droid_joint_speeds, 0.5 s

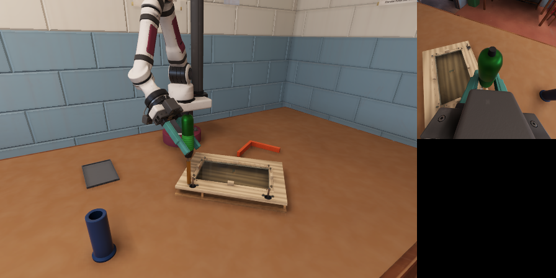R joints 46 23 130 -80 -51 52, 380 -149 158, 70 27 -66, 34 -94 -2, 31. Camera 873 -397 426, -78 48 -40, 52 86 2

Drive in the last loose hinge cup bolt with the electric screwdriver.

[0.01, 0.00, 0.05, 0.10, -0.01, -0.13, 1.00]
